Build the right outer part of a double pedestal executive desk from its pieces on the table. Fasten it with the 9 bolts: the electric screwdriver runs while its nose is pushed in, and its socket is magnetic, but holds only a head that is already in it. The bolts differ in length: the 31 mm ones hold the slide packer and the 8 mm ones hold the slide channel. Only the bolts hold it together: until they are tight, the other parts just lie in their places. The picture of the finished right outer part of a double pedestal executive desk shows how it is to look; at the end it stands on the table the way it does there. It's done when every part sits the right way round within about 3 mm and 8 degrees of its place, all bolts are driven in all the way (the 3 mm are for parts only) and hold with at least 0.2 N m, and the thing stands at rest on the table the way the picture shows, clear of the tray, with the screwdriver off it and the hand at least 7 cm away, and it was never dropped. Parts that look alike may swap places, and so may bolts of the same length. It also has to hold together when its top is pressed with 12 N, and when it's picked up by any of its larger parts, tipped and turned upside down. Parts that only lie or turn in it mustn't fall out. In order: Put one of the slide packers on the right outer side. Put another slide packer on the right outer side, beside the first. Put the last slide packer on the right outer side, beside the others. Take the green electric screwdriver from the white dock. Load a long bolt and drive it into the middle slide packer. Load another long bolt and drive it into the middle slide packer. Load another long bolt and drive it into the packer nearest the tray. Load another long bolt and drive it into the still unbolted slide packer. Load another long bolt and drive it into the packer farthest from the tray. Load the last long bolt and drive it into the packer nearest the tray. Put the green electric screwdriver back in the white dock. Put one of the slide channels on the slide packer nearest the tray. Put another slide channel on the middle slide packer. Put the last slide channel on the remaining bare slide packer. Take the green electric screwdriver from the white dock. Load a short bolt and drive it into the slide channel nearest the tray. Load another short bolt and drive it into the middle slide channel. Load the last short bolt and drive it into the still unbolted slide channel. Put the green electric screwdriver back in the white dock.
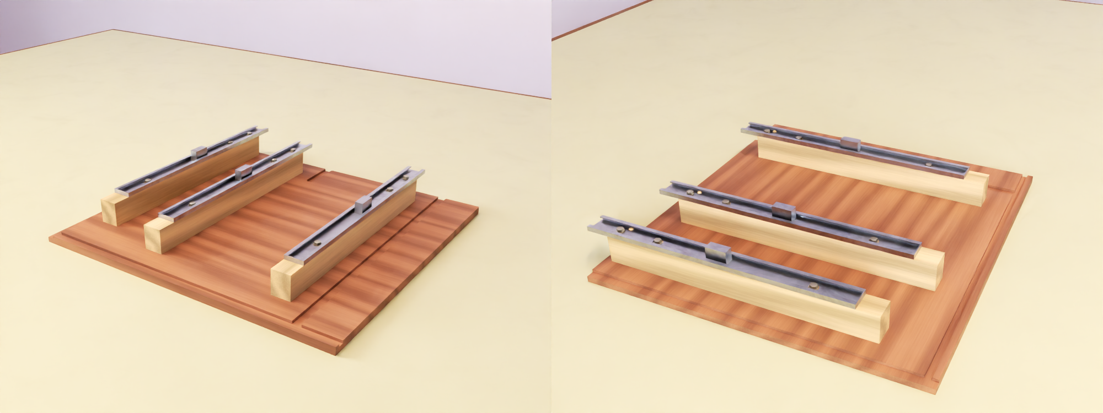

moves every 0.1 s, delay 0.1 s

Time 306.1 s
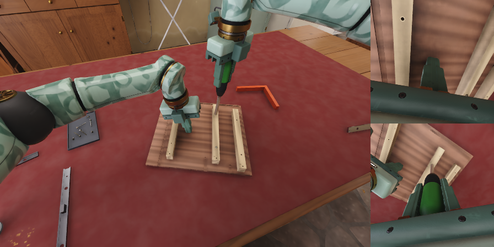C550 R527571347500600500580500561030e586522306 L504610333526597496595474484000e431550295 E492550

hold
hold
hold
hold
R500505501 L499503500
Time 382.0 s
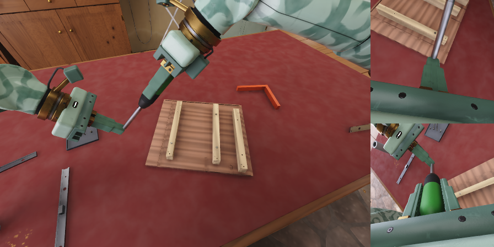C550 R483554316436577492528533590030e587530307 L460582313571569509514499401000e372546254 E492550

hold
hold
hold
hold
hold
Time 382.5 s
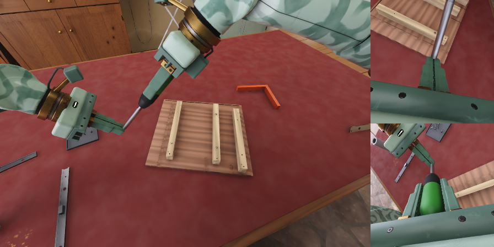C550 R483554316437577492526531592030e586530307 L460582313571569509514499401001e372546254 E492550

hold
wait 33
L501499499500500500514
hold
L500500499
hold
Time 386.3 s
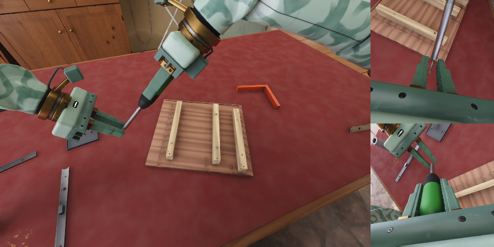C550 R483554316437577491526531591030e586530307 L460582313571569509514499401016e372546254 E492550

hold
R501498499 L498497500
R502497499 L495494499
R504494500 L490490498
R507491500 L488487498499499500484
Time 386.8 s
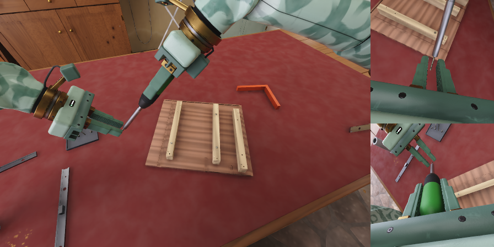C550 R483554316437577491526531591030e587530306 L459581313571569509514499401016e372546254 E492550

R514490503499502498500 L494487499496496502500
R523490507498503494500 L504491501492493504500
R534492513497506490500 L518499503487489506500
R542495516496509486500 L530505505483485507500
R548496518496511484500 L539509507481482509500
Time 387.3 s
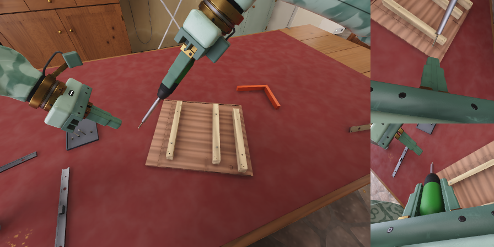C550 R495550320445583493535531588030e591525304 L461578314566575507527486405000e373543256 E492550

R550497519497511482500 L542510508481480510500
R552497519497512482500 L542510507483478510500
R555497520498514481500 L542511507484477511500
R555498521499514481500 L542511507484477511500e546488536
R553498522499514481500 L541510507485477511500
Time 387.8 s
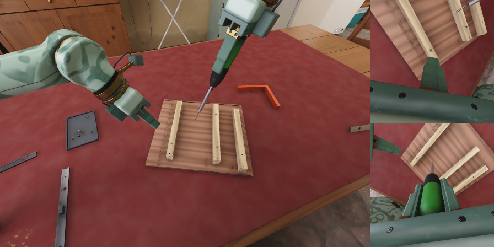C550 R523549330473596497563520575030e598514298 L483584318548588502564466432000e392539279 E492550

R548497520500513482500 L541510506486476511500
R541497516501511485500 L542510505487476511500
R529498511501508490500 L539508506490478510500
R518498506501505494500 L533507505492481509500
R508498502501502496500 L522506504495487506500
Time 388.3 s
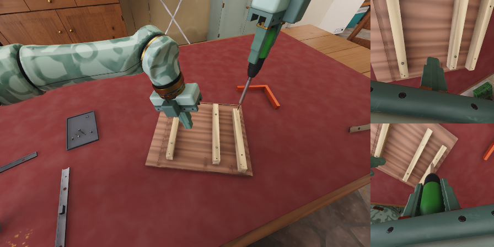C550 R544548339497600499579503561030e599507294 L505589321530595496592470473000e420535293 E492550

L513503502497492504500
L505500501
hold
hold
L500500499
hold
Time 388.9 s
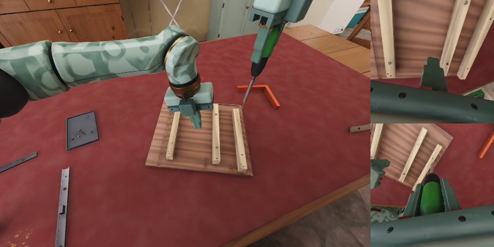C550 R545548340500600500580500561030e599506293 L510591323525597495595474484000e430534295 E492550

hold
hold
hold
hold
hold
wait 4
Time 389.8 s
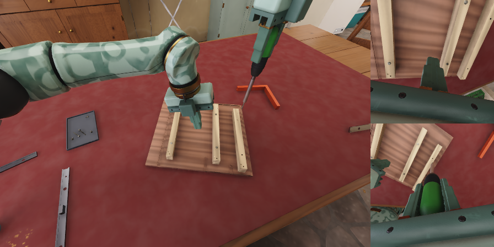C550 R545548340500600500579500561030e599506293 L510591322525597495595474484000e430534295 E492550

hold
hold
hold
hold
hold
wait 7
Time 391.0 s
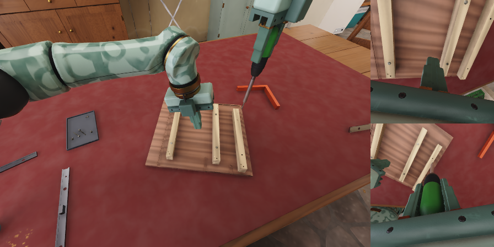C550 R545548340500600500579500561030e599506293 L510591322525597495595474484000e430534295 E492550

hold
hold
hold
hold
hold
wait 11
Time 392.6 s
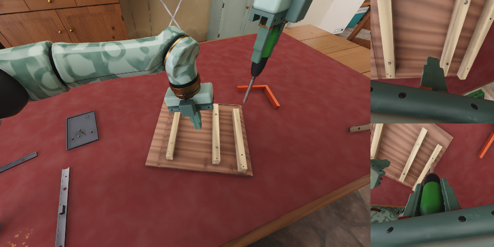C550 R545548340500600500579500561030e599506293 L510591322525597495595474484000e430534295 E492550

R500501499 L500501499
R500504500 L500505499
R501509500 L500513499
R501515500 L500522498
R501519500 L500528498
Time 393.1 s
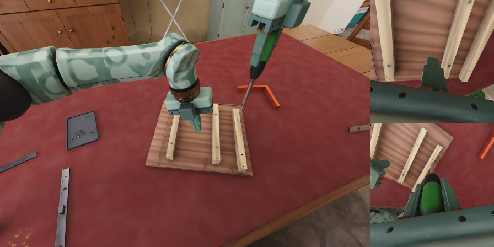C550 R545552340500600500579500561030e600507294 L510595322525597495595474484000e430536295 E492550

R501518500 L501529499
R501515500 L501525499
R500509500 L501518498
R500504499 L500510499
L500504499
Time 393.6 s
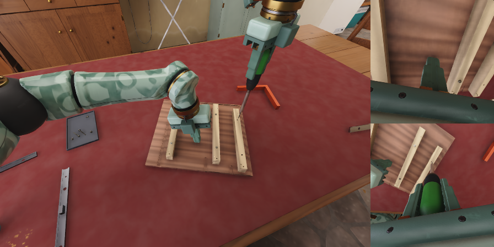C550 R546560340500600500580500561030e601512295 L510608322525597495595474484000e431544295 E492550

R500499499 L500501499
L500500499
hold
hold
hold
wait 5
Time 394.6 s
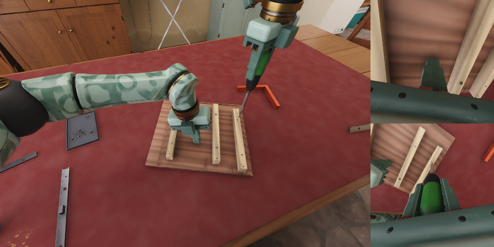C550 R546560340500600500580500561030e601512295 L510609322525597495595474484000e431545295 E492550

hold
hold
hold
L500501499
L500502499
L500504499
R500499499
hold
L500503499
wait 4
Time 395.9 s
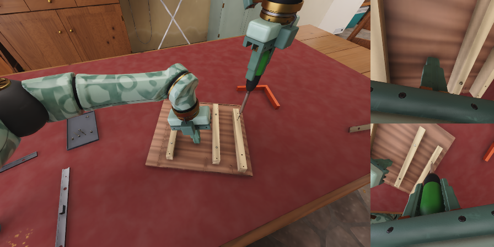C550 R546560340500600500580500561030e602513295 L510609322525597495595474484000e431545295 E492550

hold
hold
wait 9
R499499500
R499500500
R499501500
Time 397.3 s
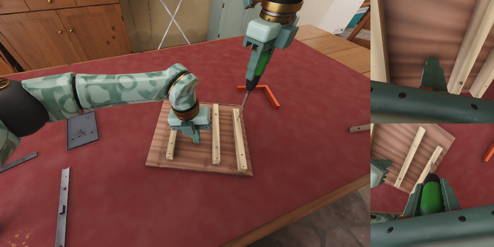C550 R545560340500600500580500561030e601513295 L510609322525597495595474484000e431545295 E492550

R499502499
R500504499
R500505499
R500504500
R501504500
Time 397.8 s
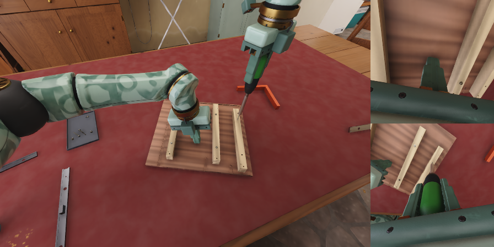C550 R545563340500600500580500561030e602514295 L510609322525597495595474484000e431545295 E492550

R501504500
R500504500
R500504499
R500505499
R500505500
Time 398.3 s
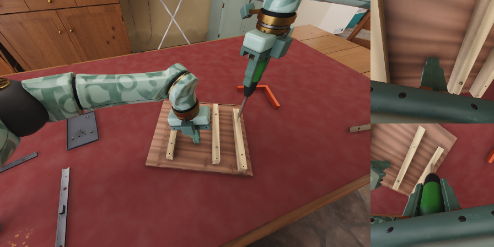C550 R545566340500600500579500561030e602515296 L510609322525597495595474484000e431545295 E492550

R500504501
R500504500
R500504500
R501503500
R500499500
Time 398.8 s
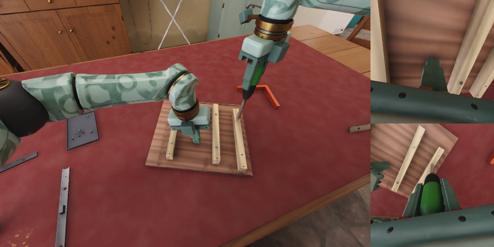C550 R545568341500600499580501561030e602517296 L510609322525597495595474484000e431545295 E492550

hold
hold
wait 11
R501500500
R501503500
R500505500
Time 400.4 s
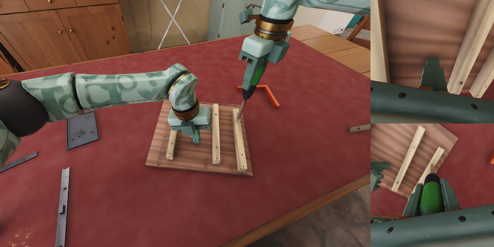C550 R545568341500600499579501561030e602517296 L510609322525597495595474484000e431545295 E492550

L500504499
hold
R501504500
hold
hold
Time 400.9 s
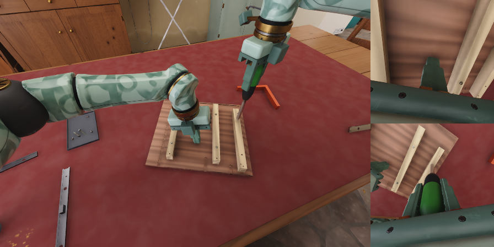C550 R545569341500600499580501561030e602517296 L510609322526597495595474483000e431545295 E492550

hold
R500504500
hold
R501504500
R501504501
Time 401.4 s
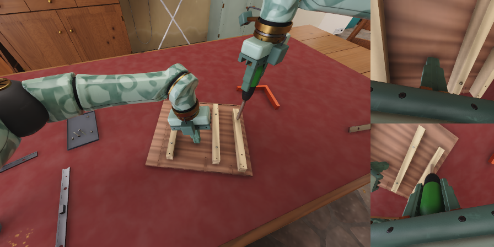C550 R545569340500600500579500561030e602517296 L510609322526597496595474483000e431545295 E492550

hold
R500504500
hold
R501504500
hold
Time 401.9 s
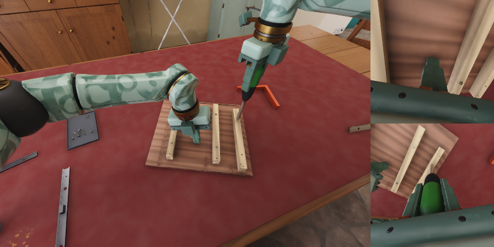C550 R545569340500600500579500561030e603517296 L510609322526597496595474483000e431545295 E492550

hold
R500505500
hold
hold
hold
